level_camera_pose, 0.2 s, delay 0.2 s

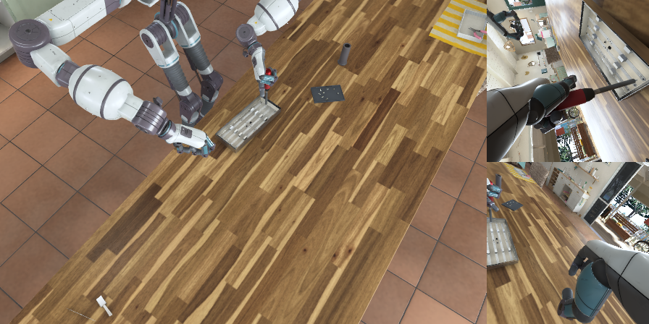R -169 1185 745, 0 100 0, 100 0 -8, 17, tips 25 32 133, 26 85 135, 9 55 93. L 166 1281 1166, 88 39 -28, 30 0 95, 0, tips 84 -118 98, 32 -40 84, 7 -40 73. Base. Camera 1469, 0 86 51, 100 0 0
R458796436500600500600500492017t500500500i500500500m500500500 L542820541588539472530500595000t500500500i500500500m500500500 B500500500

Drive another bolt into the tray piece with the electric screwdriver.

Rm500499500 L541821541588539473530500595000t499500501i500498495m500493497
